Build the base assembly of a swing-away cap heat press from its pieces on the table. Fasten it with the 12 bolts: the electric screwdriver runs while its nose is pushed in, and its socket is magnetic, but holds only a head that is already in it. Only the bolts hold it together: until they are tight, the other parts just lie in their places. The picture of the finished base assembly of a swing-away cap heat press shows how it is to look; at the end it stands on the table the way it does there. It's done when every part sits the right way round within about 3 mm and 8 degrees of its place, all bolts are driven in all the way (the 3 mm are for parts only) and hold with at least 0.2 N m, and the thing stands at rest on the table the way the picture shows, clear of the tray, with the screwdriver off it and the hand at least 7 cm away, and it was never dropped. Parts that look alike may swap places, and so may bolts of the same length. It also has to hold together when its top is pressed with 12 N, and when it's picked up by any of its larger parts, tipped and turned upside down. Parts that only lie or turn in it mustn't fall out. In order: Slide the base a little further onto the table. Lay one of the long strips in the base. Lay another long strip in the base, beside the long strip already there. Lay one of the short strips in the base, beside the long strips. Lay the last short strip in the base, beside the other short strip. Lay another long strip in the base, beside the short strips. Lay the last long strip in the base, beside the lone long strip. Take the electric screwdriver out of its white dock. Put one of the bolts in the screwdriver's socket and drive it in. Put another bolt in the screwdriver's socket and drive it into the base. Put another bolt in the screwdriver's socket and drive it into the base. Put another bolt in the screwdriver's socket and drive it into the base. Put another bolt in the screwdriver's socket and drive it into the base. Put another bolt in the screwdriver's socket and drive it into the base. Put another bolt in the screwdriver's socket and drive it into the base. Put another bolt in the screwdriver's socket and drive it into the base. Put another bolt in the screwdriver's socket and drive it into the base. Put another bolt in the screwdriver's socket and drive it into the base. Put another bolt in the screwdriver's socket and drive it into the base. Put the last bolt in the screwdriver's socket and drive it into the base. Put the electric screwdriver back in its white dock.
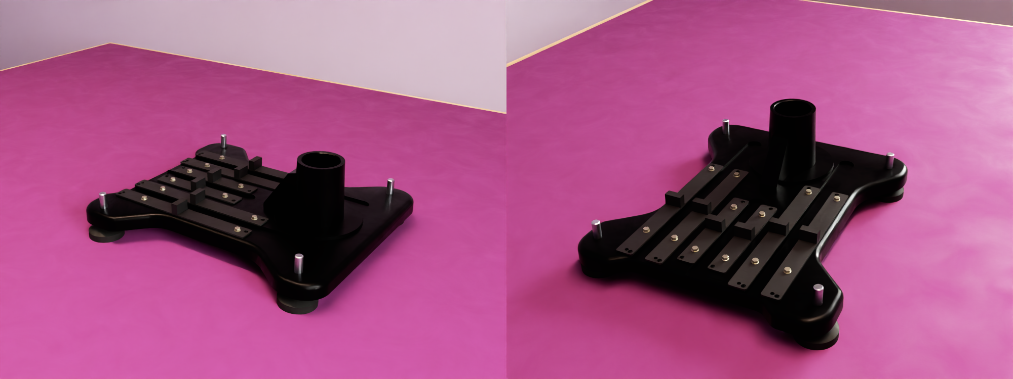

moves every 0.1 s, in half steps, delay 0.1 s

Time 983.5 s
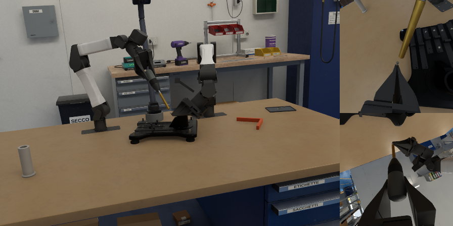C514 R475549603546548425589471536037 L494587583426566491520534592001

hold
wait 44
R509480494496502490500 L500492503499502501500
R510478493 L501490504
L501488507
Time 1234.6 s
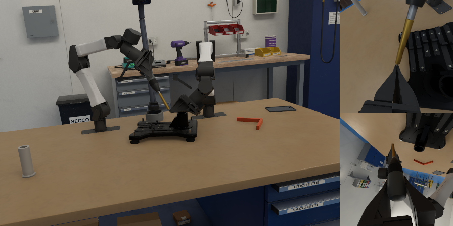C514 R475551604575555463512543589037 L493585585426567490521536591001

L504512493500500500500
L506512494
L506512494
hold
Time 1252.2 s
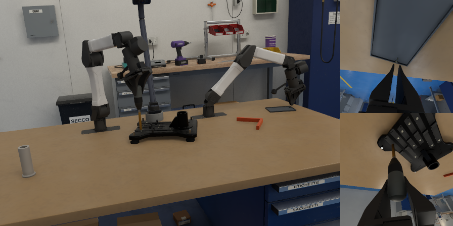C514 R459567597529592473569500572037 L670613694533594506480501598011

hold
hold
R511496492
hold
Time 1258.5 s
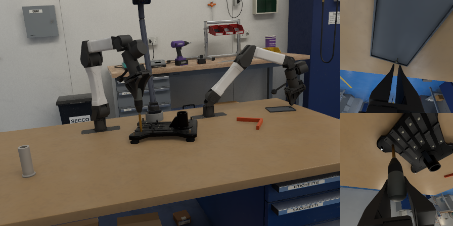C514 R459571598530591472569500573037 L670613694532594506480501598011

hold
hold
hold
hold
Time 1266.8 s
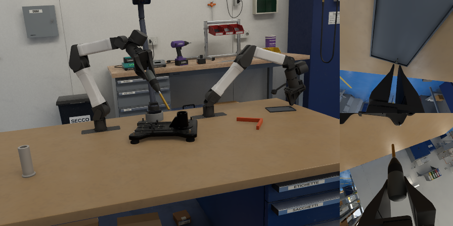C514 R475550603546547425589471537037 L670614693533594506480501598011

L509510497
L507514499500500497500
L503518500
L500520500500500500500
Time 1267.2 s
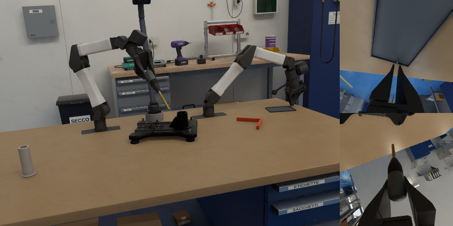C514 R475550603546547425589471537037 L671615693533594506481501598011

hold
hold
hold
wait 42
L504506499500500497489
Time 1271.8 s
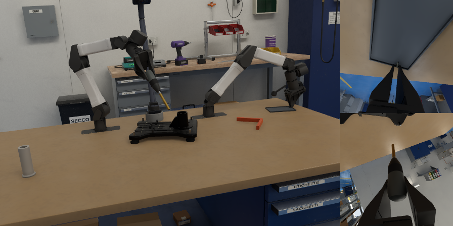C514 R475550603546547425589471537037 L670616693533594506481501598011

hold
L504506501501500499500
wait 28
L503502503501502501500
L499494501503510503500
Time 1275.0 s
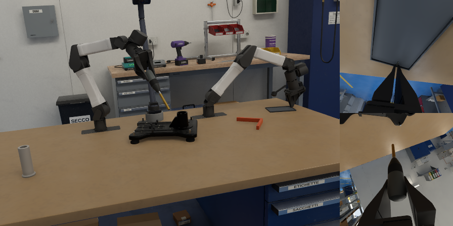C514 R475550603546547425589471537037 L671616693533594505481502598006

L494486500503528503500
L493482499501556501500
L487484496501584501500
L485486490500606500500
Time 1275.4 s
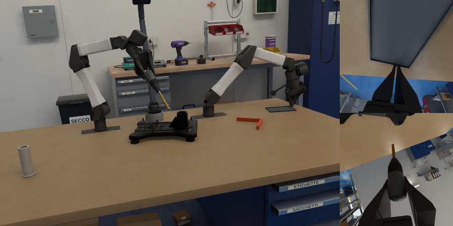C514 R475550603546547425589471537037 L670615693533595501496500600006

L483490489501618499500
L479498490500620500500
L476502490501620501500
L476502493500618503500
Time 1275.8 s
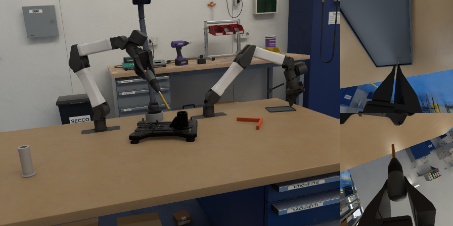C514 R475550603546547425589471537037 L668614692529595486545499590006

L475500491500616503500
L476500493500616503500
L473504493500612503500
L476504493500608503500
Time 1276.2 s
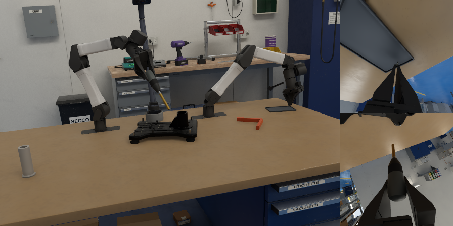C514 R475550603546547425589471537037 L666614692519595475582498557006

L482506496499594501500
L489510497499574501500
L493516499
L494518497499526501500
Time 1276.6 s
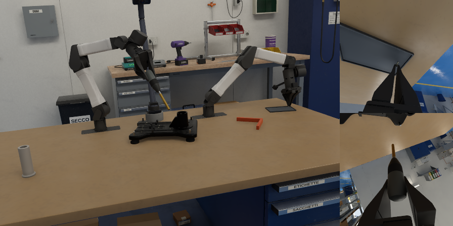C514 R475550603546547425589471537037 L665615692509595471597498523006

L497518497499508501500
L497512497499500501500
hold
hold
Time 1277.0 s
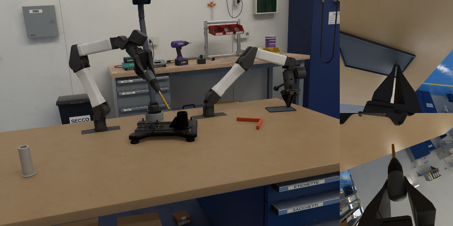C514 R475550603546547425589471537037 L664616691506595471598499519006

hold
L504504499500498500515
L504504499500498500506
hold
hold
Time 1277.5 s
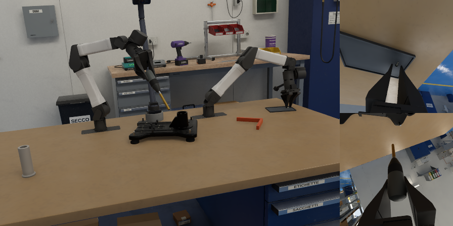C514 R475550603546547425589471537037 L664616691506595471598499519012

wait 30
R509482494
hold
hold
hold
hold
hold
hold
hold
hold
hold
hold
hold
hold
hold
hold
hold
hold
L496496501500492503500
L484484504501480510500
L476478507504462516500
L469478511507442521500
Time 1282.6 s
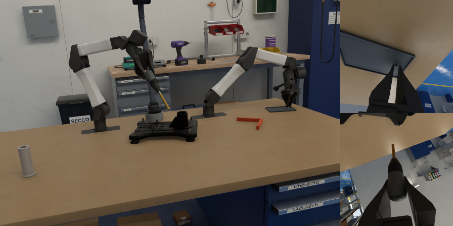C514 R475550603546547425589471537037 L664615692507595471597500524012

L462484512508426526500
L460486514507416527500
L463488511508410526500
L466488508508410526500
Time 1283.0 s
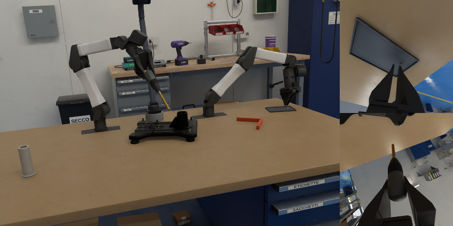C514 R475550603546547425589471536037 L660612693506597475584508554012

L470486504508410523500
L475486503508410523500
L476486501507410521497
L477486500508410520506
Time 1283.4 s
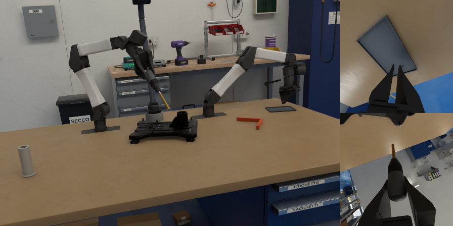C514 R475550603546547425589471537037 L657610694506598481552513584007

L477486497508410520500
L480488494508410520500
L484488493508410517500
L487490493510410516500
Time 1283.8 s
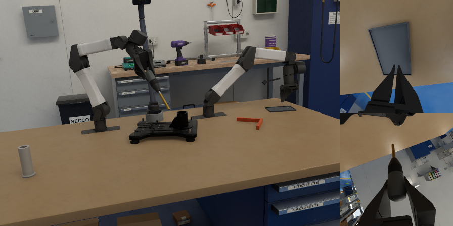C514 R475550603546547425589471537037 L655608693506599486521513597008

L492492494508410514500
L500494494508410511500
L507498496508410509500
L513506496510410507500
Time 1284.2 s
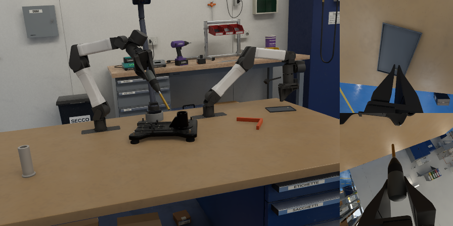C514 R475550603546547425589471537037 L655606692505599491482510598008

L516512499508410506500
L518514502510410504500
L521516504508410503500
L524516504510410501500
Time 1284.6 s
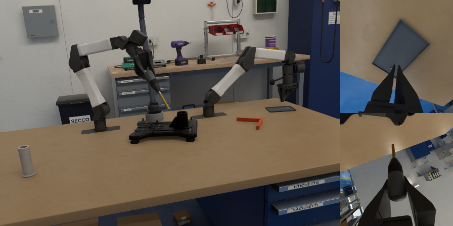C514 R475550603546547425589471537037 L656608692505600496446506584008

L525516506510410501500
L530518507508410500500
L531518512510410499500
L532520513510410499500
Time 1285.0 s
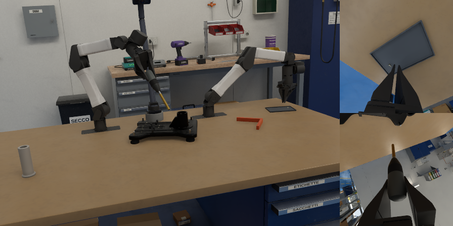C514 R475550603546547425589471537037 L659609692504600501418503557008

L532518516510410499500
L534518517510412496500
L532518521510418496500
L530516521509428494500
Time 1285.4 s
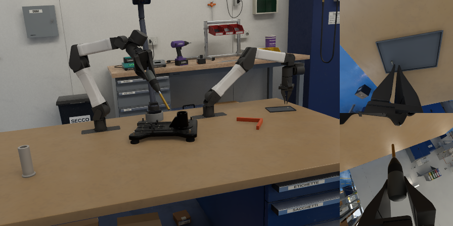C514 R475550603546547425589471537037 L663611694503600507403502522008

L525516520507440496500
L520516517506456494500
L513518513504470499500
L506518509503484500500
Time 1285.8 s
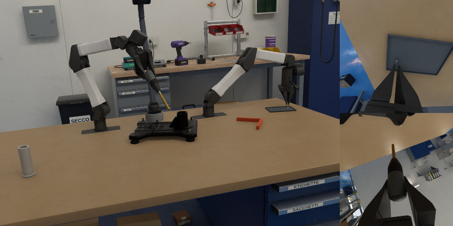C514 R475550603546547425589471537037 L665613696503600510400503499008

L503514506
hold
hold
hold
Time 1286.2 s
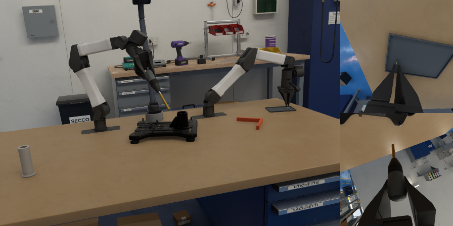C514 R475550603546547425589471537037 L665615696502600510400502497008

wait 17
L503502503501498499500
L504502504500500497500
L507502504
hold
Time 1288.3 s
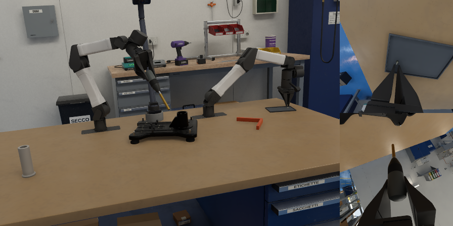C514 R475550603546547425589471537037 L665615696502600510400502497008

L508502503501500496500
L507506504
L504510504
L501512504501500499500
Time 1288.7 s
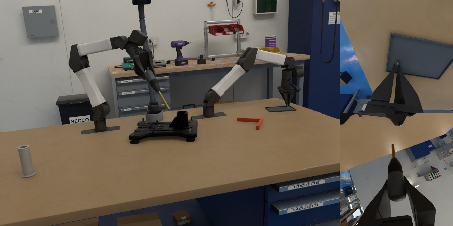C514 R475550603546547425589471537037 L666616696503599510400503496008

L501508501
hold
hold
hold
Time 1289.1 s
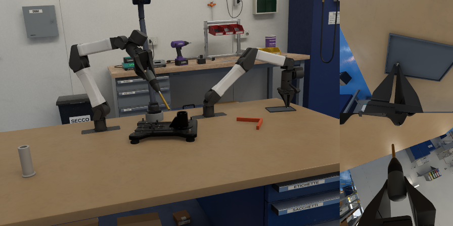C514 R475550603546547425589471536037 L665617696503599510400503496008

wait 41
L503500503500500500492
hold
hold
L500504503500500500500
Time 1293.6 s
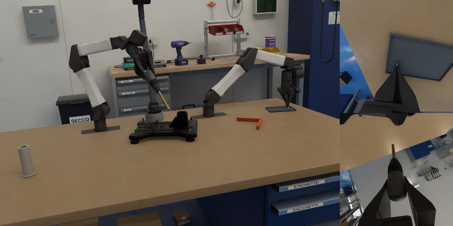C514 R475550603546547425589471536037 L666616696503599510400504496000

L499504501
hold
hold
hold
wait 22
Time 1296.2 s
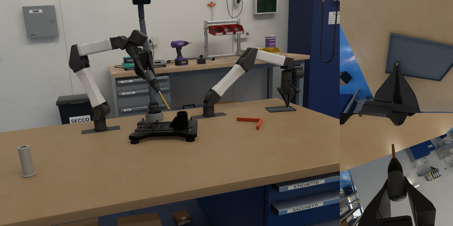C514 R475550603546547425589471536037 L666617696503599510400503496001

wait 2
L499494499
L493480490497500503500
L495466472494504503500
L502454439490510499500
L505458405486518494500
L508468374482526493500
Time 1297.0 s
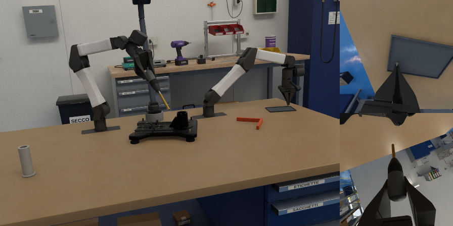C514 R475550603546547425589471536037 L666612691504600508400504500001

L505474357480530491500
L498482347479532493500
L490484344480532494500
L483484343480532494500
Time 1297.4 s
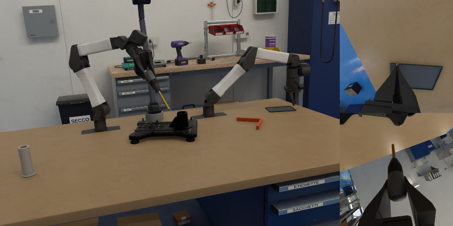C514 R475550603546547425589471536037 L666610669507600499401507515001

L476484344480532494500
L470486347479532496500
L463486351479532496500
L457486354480532497500
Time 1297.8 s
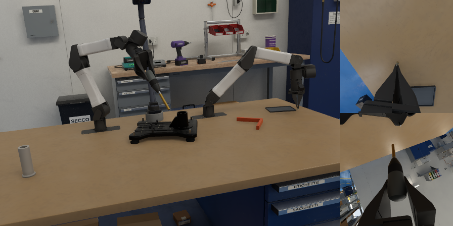C514 R475550603546547425589471536037 L661609647507599490405510531001

L450482355479532498500
L443482360479532498500
L436482361479532498500
L430482367479532501500
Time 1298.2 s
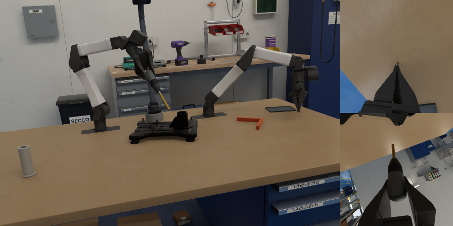C514 R475550603546547425589471536037 L652608626504598481412512546001

L426482371479532501500
L422480375479532501500
L413480381480532503500
L408482386480534503500
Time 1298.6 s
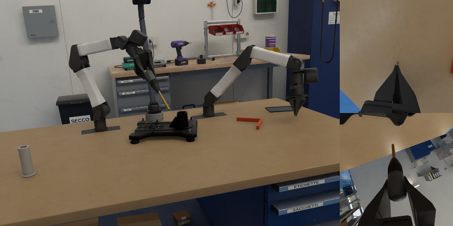C514 R475550603546547425589471536037 L640606608499596473420515558001

L400482390479534504500
L395482396479534504500
L389478399479534504500
L385472403479534507500
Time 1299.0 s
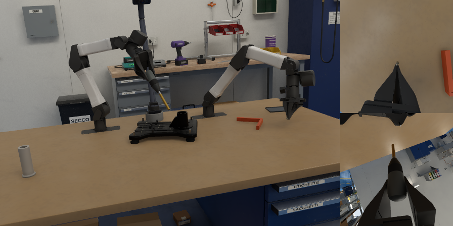C514 R475550603546547425589471536037 L624605592491594467431518570001

L380470407479534507500
L378472416480534508500
L372474424480536508500
L366476430482536510500
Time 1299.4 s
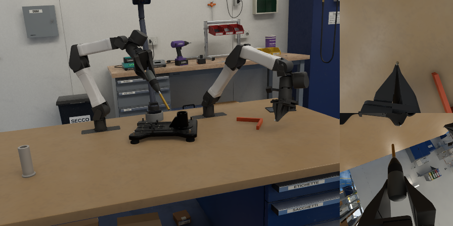C514 R475550603546547425589471536037 L606602580481591463443521580001

L362478434482536510500
L360478441482536510500
L359476448480536511500
L357474455482534513500
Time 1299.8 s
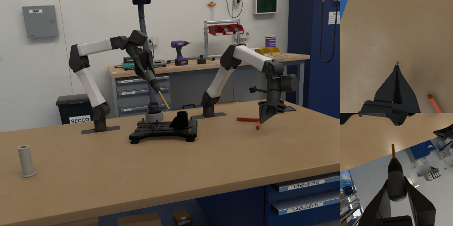C514 R475550603546547425589471536037 L585600571470587462457523587001

L356472462482534513500
L353470468483536514500
L355468475484536515500
L354468481484536515500
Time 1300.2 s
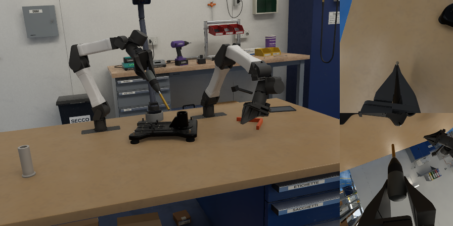C514 R475550603546547425589471536037 L563597567458583463472527592001

L354468492486536517500
L354472503486536517500
L354474512487536518500
L353476519487536518500
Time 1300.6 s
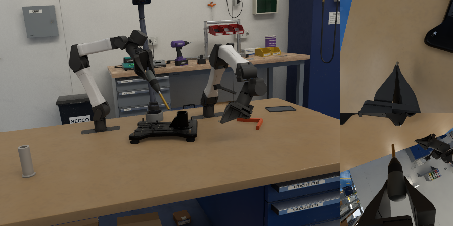C514 R475550603546547425589471536037 L538595567444577470489529595001

L354476523487538518500
L354472529487538518500
L355470536487538518500
L361468544489538520500
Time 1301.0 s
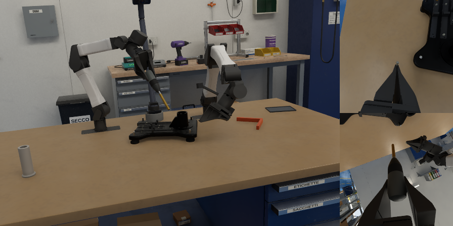C514 R475550603546547425589471536037 L519593571435573478503532595001

L371468549491534520500
L385472551494532517500
L402474552497526514500
L426474548501518510500
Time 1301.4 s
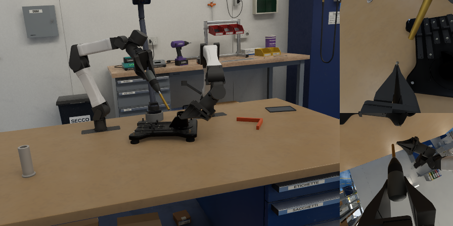C514 R475550603546547425589471536037 L500590579427567488516534593001

L450474538
L472476525501504504500
L484482515500502503500
hold
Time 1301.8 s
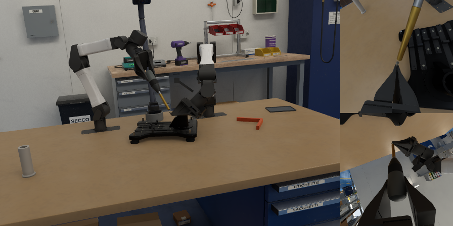C514 R475550603546547425589471536037 L494587584426566492521534592001

hold
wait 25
R510478493 L501494501497500500500
R511476492494504489500 L504492501496500499500
hold
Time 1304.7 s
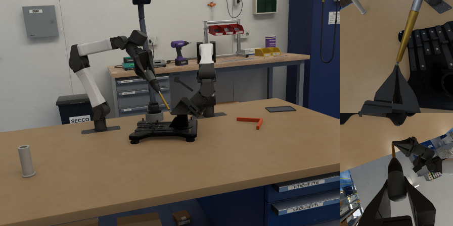C514 R475550603546547425589471536037 L494586584425566492521535592001

L501492501
L499494504499500499500
L497496506501500499500
L497496506
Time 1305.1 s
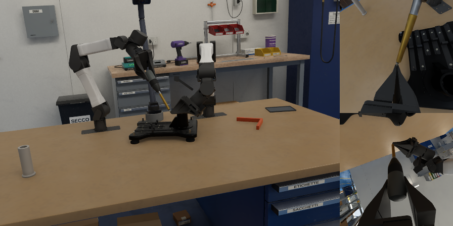C514 R475550603546547425589471537037 L494585585425566491521536591001

L499496504
L497492503
L497490503500500500500
L500490500
